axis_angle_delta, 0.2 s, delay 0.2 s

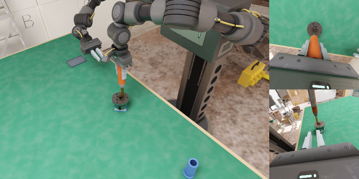R 477 -261 180, -2 96 -29, 100 2 1, 17. L 492 -47 216, 0 1 -100, 0 -100 -1, 33. Base. Camera 885 548 827, -44 -56 -71, -78 62 0

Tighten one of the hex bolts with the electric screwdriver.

right position: 0.1 0.0 0.0; rotation: 0.53 0.78 -0.34 0.1
left position: 0.0 0.0 -0.4; rotation: -0.55 0.74 -0.40 0.3; gripper: 0.0
base: 0.0 0.0 0.0
